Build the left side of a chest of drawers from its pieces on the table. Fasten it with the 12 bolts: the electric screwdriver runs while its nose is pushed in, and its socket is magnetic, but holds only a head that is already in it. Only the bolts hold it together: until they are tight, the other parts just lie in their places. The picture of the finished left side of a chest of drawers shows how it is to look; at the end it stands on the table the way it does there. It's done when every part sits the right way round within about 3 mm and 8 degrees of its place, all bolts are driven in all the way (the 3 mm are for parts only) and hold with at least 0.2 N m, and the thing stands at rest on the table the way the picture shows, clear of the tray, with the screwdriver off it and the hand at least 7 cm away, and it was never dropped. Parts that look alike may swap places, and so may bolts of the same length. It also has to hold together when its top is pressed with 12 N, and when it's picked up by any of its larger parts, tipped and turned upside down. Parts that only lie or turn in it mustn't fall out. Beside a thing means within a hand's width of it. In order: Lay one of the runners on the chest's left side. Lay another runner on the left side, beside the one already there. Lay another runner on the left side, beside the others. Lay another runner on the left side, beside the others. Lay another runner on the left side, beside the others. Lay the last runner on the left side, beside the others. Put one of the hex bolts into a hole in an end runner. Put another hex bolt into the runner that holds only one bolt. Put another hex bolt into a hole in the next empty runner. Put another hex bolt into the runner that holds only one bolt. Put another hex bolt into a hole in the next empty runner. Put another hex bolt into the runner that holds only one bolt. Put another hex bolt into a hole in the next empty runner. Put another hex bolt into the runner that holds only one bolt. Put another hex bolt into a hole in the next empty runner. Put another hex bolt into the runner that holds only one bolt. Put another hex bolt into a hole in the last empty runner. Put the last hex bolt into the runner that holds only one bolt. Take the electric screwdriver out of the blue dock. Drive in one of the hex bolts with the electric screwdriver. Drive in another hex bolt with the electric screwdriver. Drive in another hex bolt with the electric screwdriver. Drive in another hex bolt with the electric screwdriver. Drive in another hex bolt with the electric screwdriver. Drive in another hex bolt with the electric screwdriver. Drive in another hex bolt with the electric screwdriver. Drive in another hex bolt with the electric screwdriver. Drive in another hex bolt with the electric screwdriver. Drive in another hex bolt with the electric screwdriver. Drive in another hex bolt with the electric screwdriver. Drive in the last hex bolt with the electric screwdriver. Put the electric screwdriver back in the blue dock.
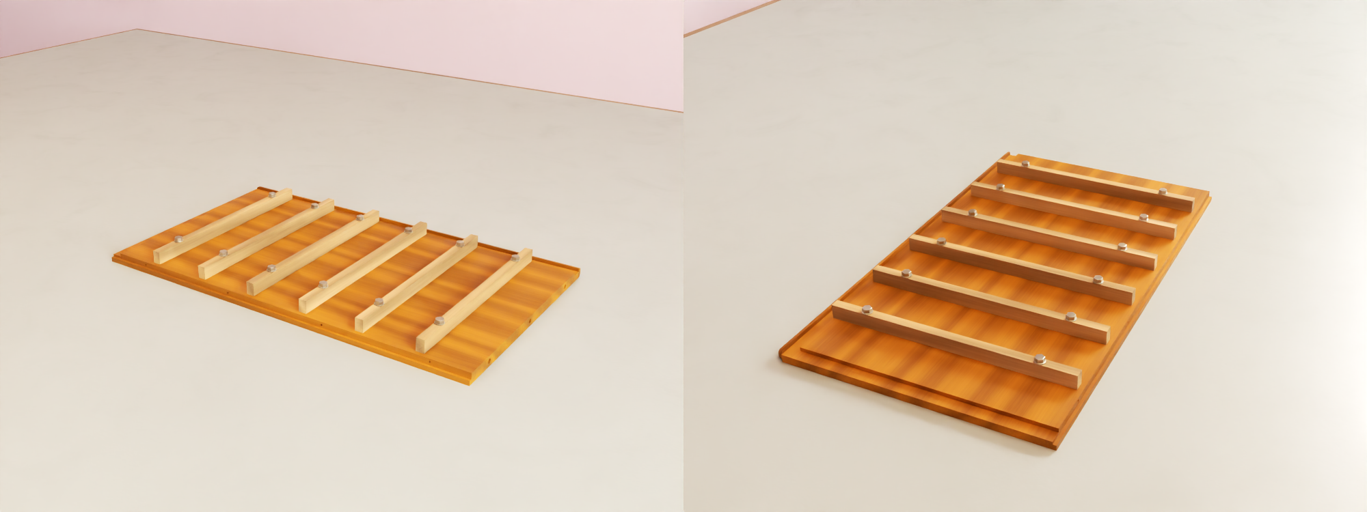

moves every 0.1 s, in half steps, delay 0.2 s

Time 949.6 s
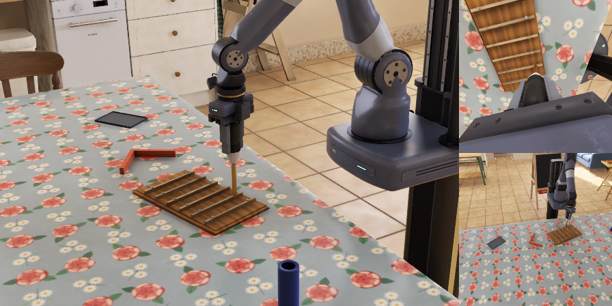C523 R495656622500600501566500575036e550536640

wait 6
R499522502
R499516502
R500508500
R500506500
hold
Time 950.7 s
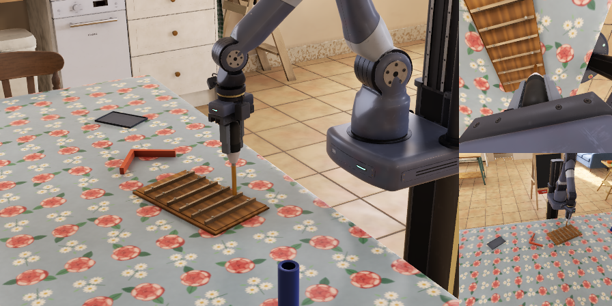C523 R495656622500600501566500575036e550536640

hold
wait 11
R498506499502500499500
R497506497505500497500
R492508492508500494500
R489508487511500490500
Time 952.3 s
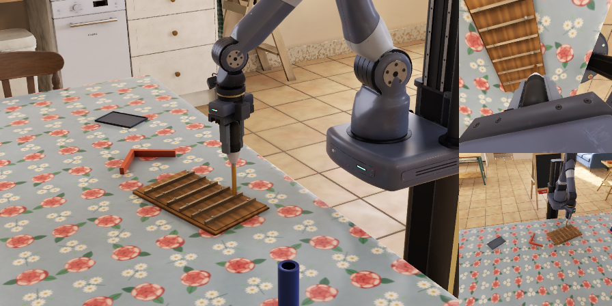C523 R495656622500600501566499575036e550536640

R487508486513500489500
R486510484513500489500
R486510484513500489500
R486510484513500489500
R487512486513500489500
